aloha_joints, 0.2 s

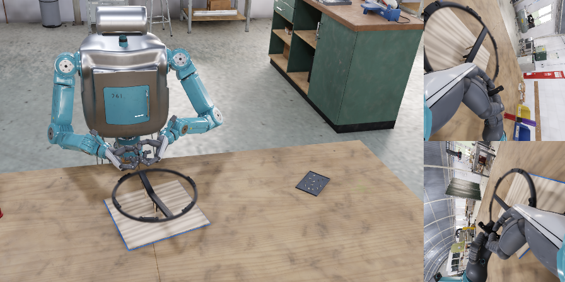R joints 24 13 -26 106 59 -35 90, 537 17 174, 13 95 27, 84 4 -54, 0, tips 18 36 106, 19 57 107, 7 45 63. L joints 37 28 -38 113 44 -39 124, 546 3 191, 19 -97 14, -77 -6 64, 8, tips 17 -31 107, 18 -64 107, 7 -44 65. Torso joints 236. Base. Camera 1930 -95 1093, -82 23 -52, 24 97 5
[0.638, 0.487, -0.665, 1.966, 0.776, -0.674, 2.170, 0.09, 0.017, -0.031, 0.107, 0.018, -0.064, 0.107, 0.007, -0.044, 0.065, 0.417, 0.231, -0.454, 1.853, 1.025, -0.608, 1.567, 0.01, 0.018, 0.036, 0.106, 0.019, 0.057, 0.107, 0.007, 0.045, 0.063, 0.236, 0.000, 0.000, 0.000]

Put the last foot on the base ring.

[0.638, 0.487, -0.665, 1.966, 0.776, -0.675, 2.170, 0.11, 0.017, -0.029, 0.107, 0.017, -0.065, 0.107, 0.007, -0.043, 0.072, 0.417, 0.231, -0.454, 1.853, 1.026, -0.608, 1.567, 0.00, 0.019, 0.040, 0.104, 0.019, 0.054, 0.105, 0.007, 0.044, 0.064, 0.236, 0.000, 0.000, 0.000]
